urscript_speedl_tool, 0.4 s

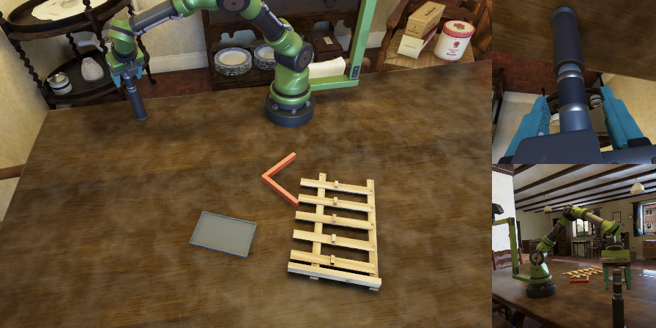R -396 592 908, -31 87 39, -79 0 -62, 60. Camera 1508, -3 74 67, 100 4 0

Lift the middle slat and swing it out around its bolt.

speedl(in_tool([-0.053, -0.002, -0.089, 0.00, 0.00, 0.00]), a=5)
rq_move(92)
